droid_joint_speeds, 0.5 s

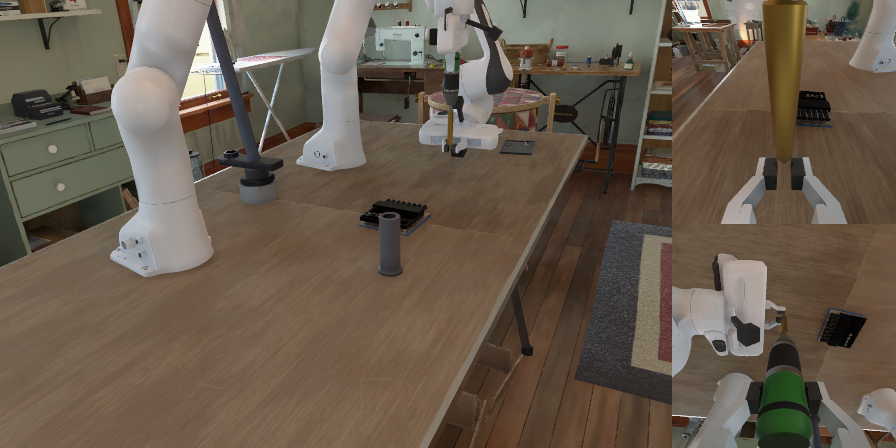R joints 41 26 17 84 -8 71 51, 459 201 1085, 0 0 -100, 14 -99 0, 35. L joints -30 23 25 144 78 70 -162, 458 212 880, 2 -97 -24, -100 -2 1, 11. Camera 875 -1063 1251, -47 79 -39, 87 49 -6

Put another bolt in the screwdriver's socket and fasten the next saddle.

[-0.08, -0.22, 0.01, 0.32, 0.06, -0.12, -0.06, 0.69, -0.11, -0.05, -0.18, -0.05, -0.30, 0.07, 0.18, 0.82]
